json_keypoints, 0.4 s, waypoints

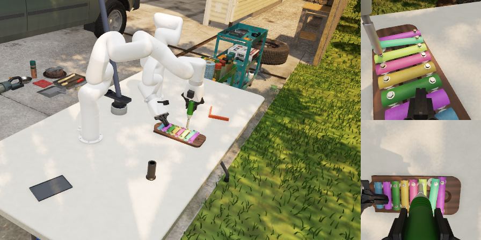R 461 29 193, -6 13 -99, 100 4 -6, 36. L 331 -3 49, 78 -26 -56, -31 -95 1, 0. Camera 1058 -1475 1010, -35 80 -49, 88 46 12
{"right": {"points": [469.0, 13.8, 311.3, 433.4, 28.4, 194.2, 489.1, 30.6, 190.9]}, "left": {"points": [237.2, 28.1, 116.5, 328.2, -12.3, 48.8, 334.4, 6.8, 48.7]}}

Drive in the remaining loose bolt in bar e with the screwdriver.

{"right": {"points": [479.7, 8.2, 310.8, 447.4, 25.2, 194.2, 492.8, 27.1, 190.8]}, "left": {"points": [236.9, 30.1, 112.7, 327.2, -9.9, 43.9, 333.5, 9.8, 43.8]}}
